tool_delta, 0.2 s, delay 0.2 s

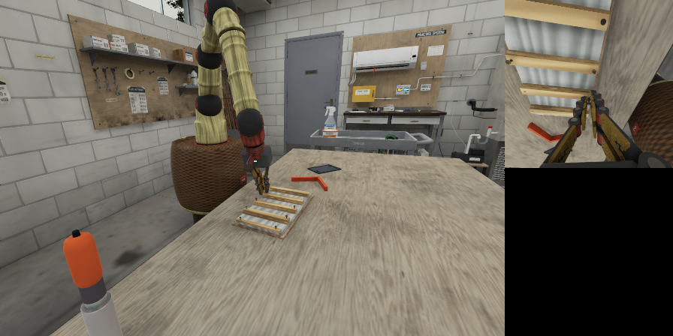R 33 325 796, 16 92 37, -94 2 34, 6. Base. Camera 1141, -1 29 96, 100 3 0

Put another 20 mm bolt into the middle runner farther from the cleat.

R503500505500501500507 B500500500
